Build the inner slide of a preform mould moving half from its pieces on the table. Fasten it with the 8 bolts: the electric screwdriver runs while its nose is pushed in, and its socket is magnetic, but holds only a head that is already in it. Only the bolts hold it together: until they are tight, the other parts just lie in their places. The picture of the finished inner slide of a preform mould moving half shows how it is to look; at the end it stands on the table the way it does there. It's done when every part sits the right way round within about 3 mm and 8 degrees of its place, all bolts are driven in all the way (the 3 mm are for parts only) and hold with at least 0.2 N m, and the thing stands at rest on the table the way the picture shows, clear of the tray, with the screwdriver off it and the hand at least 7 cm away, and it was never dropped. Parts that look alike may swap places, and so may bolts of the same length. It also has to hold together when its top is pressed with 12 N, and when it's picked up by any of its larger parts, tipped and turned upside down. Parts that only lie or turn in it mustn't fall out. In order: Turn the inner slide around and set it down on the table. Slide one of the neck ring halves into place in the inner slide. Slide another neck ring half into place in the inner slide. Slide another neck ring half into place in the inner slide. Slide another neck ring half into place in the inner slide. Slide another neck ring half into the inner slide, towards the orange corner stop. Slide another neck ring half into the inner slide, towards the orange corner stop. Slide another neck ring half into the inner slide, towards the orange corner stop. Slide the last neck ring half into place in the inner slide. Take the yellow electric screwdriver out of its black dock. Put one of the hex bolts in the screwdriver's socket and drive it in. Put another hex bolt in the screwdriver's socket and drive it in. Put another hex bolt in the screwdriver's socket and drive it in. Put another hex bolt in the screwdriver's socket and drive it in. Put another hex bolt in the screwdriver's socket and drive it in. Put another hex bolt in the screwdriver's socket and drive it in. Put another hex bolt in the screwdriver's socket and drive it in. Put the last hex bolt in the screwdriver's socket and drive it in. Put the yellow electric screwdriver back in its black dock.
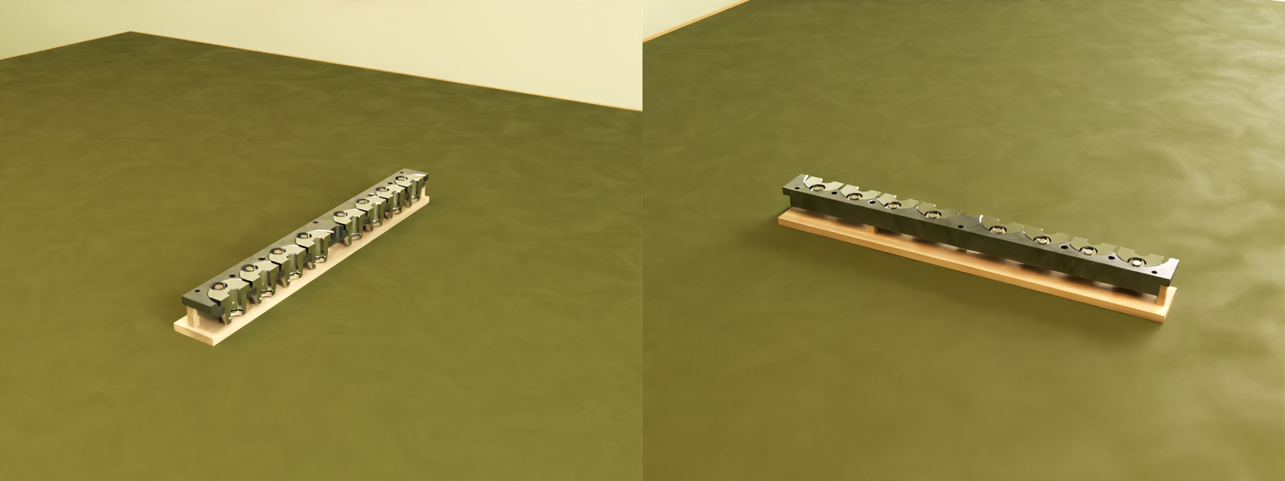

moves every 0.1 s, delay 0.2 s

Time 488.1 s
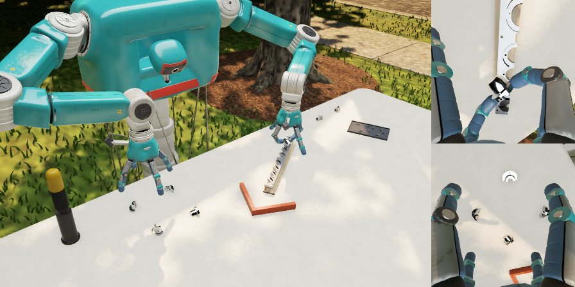C532 R454652450501600500579500562126t500427623i572500623m500572623r428500623e390582422 L557667521500600500418500442028t500521611i592500613m500480611r408500612e580604589

L471502488500468500500
L480507490500475500500
L489513493500483500500
L497517495500491500500
L503518497
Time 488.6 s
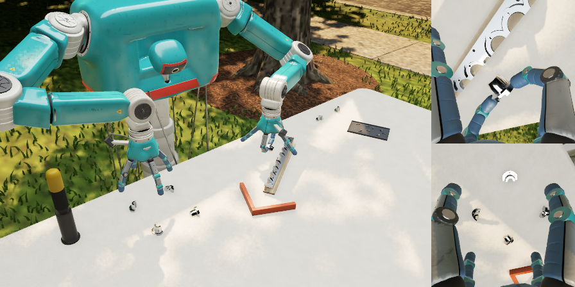C532 R454652450501600500579500562126t500427623i572500623m500572623r428500623e390582422 L544671514500600500459500409028t500521611i592500613m500480611r408500612e573615581

L504515498
L503510499
L501505499
hold
L500498501
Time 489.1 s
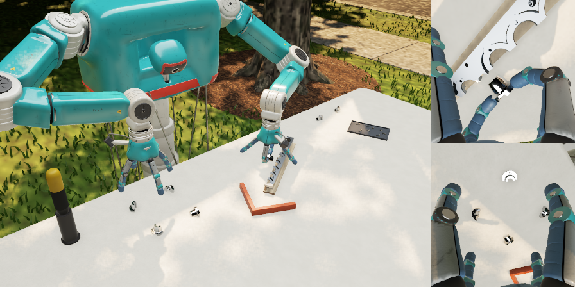C532 R454652450501600500579500562126t500427623i572500623m500572623r428500623e390582422 L545679513500600500462500408028t500521611i592500613m500480611r408500612e572618580

hold
hold
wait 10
L501499500
L503503498
L504503498
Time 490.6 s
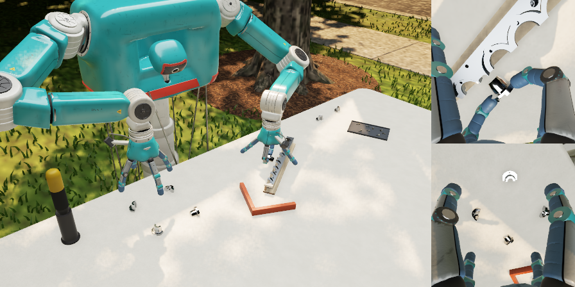C532 R454652450501600500579500562126t500427623i572500623m500572623r428500623e390582422 L546679513500600500462500408028t500521611i592500613m500480611r408500612e572618580

L504498498
L504494499
L503492500
L502492500
L503492499
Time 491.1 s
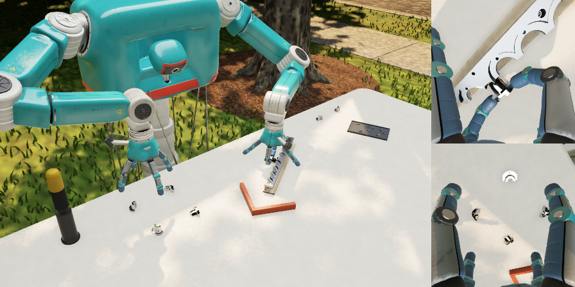C532 R454652450501600500579500562126t500427623i572500623m500572623r428500623e390582422 L548679512500600500462500408028t500521611i592500613m500480611r408500612e572617580

L503493499
L504493498
L505494498500499500500m500503498
L505496498
L505497499
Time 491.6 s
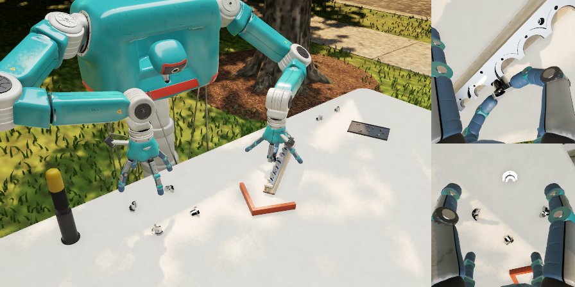C532 R454652450501600500579500562126t500427623i572500623m500572623r428500623e390582422 L550676511500600500462500407028t500521611i592500613m500480611r408500612e573615580

L505499499
L505500499
L502499499
L498498500
L494499503
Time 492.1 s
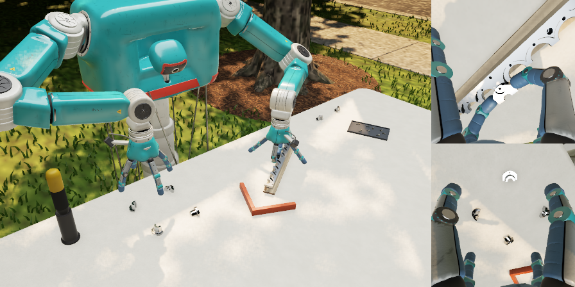C532 R454652450501600500579500562126t500427623i572500623m500572623r428500623e390582422 L552676510500600500462500407027t500521611i592500613m500480610r408500612e573615579

L491500505
L491503504m500502499
L493505503
L496505502
L499504501
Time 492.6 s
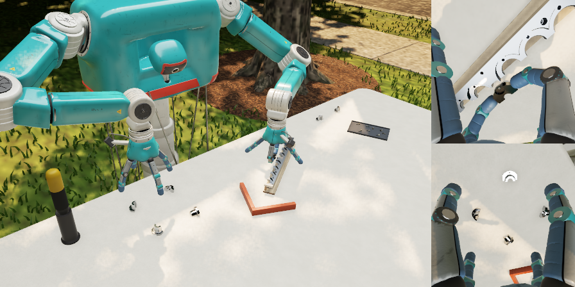C532 R454652450501600500579500562126t500427623i572500623m500572623r428500623e390582422 L549678512500600500462500407027t500521611i592500613m500480610r408500612e572616580

hold
hold
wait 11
L499500500
L499502500
L500502500
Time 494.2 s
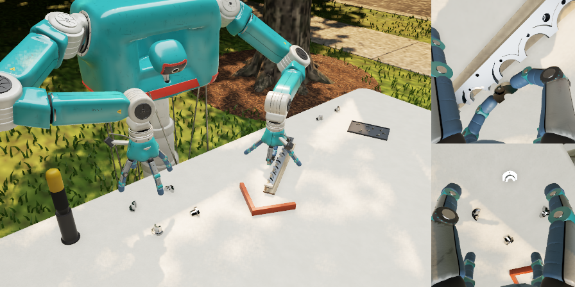C532 R454652450501600500579500562126t500427623i572500623m500572623r428500623e390582422 L549680512500600500462500407027t500521611i592500613m500480610r408500612e572617580

hold
L500499500
L500499500
hold
Lm500502500
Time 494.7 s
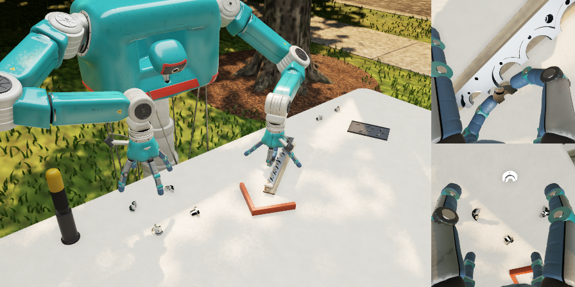C532 R454652450501600500579500562126t500427623i572500623m500572623r428500623e390582422 L549681511500600500462500407027t500521611i592500613m500480610r408500612e572617580

Lt500499500m500501500
Lt500501500m500499500
Lt500503500m500498500
Lt500504500m500497500
hold
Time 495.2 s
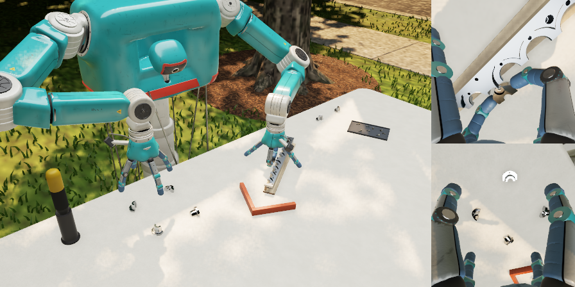C532 R454652450501600500579500562126t500427623i572500623m500572623r428500623e390582422 L549681511500600500462500407029t500522611i592500613m500479611r408500612e572617580

Lt500501500i501500500m500498500r499500500
Li502500498m500498500r498500498
Li503500497r497500497
L499497501r496500497
L497495501i506500495
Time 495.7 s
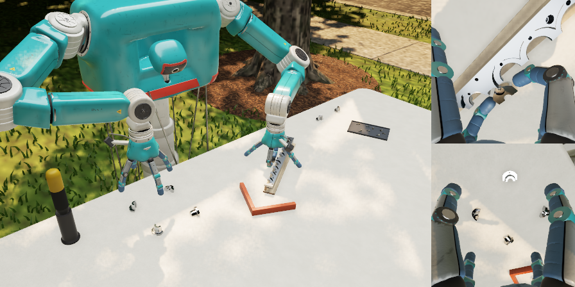C532 R454652450501600500579500562126t500427623i572500623m500572623r428500623e390582422 L549681511500600500462500407035t500524611i591500613m500476611r407500611e572617580

L497494502r498500498
L498495502
Li502500498
hold
hold
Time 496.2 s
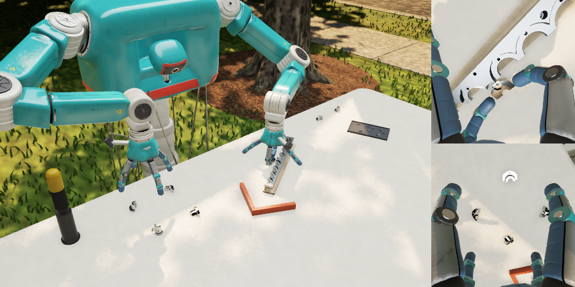C532 R454652450501600500579500562126t500427623i572500623m500572623r428500623e390582422 L548680512500600500462500407035t500524611i596500609m500476611r404500609e572617580

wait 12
L500498500
L500498499499500500500
hold
hold
Lt500498500m500502500
Lt500495500m500505500
hold
Lt500496500m500505500
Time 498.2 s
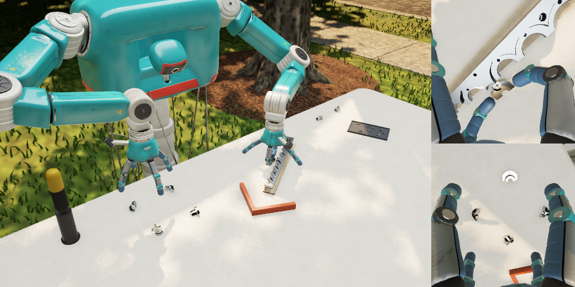C532 R454652450501600500579500562126t500427623i572500623m500572623r428500623e390582422 L548680512500600499462499407034t500524611i596500609m500476611r404500608e572617580

Lt500497500m500505500
Lt500500499m500502498r500500501
Lt500499498i495500504m500504497r503500502
Lr504500504
Lt500497499i495500504m500505499r505500504
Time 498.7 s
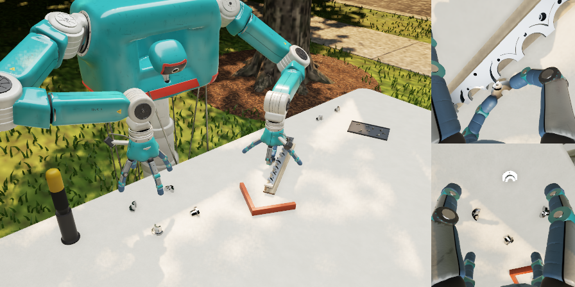C532 R454652450501600500579500562126t500427623i572500623m500572623r428500623e390582422 L548679512500600499462499407026t500520611i596500609m500480610r404500609e572617580

Li495500504m500504499r505500504
Li495500504r505500504
Li494500504r505500504
Li495500503r506500504
L500497501t500496498i496500503m500507497r504500503
